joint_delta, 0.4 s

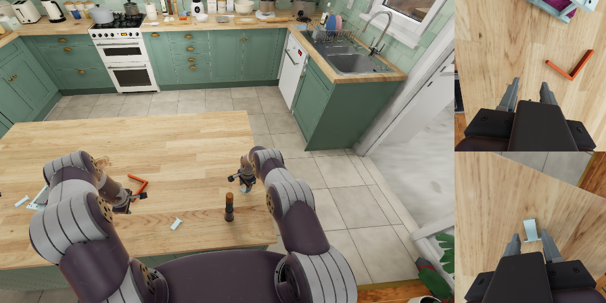R joints -5 86 11 51 0 32 66, 545 -150 34, 0 0 -100, -88 -48 0, 44. L joints 29 47 44 74 76 -2 -18, 442 410 117, 22 16 -96, 98 -7 21, 44. Torso joints 850. Base. Camera 21 -6 962, 64 -6 -76, -9 -100 0

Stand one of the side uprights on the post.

L532593397583482713591500 B500500500
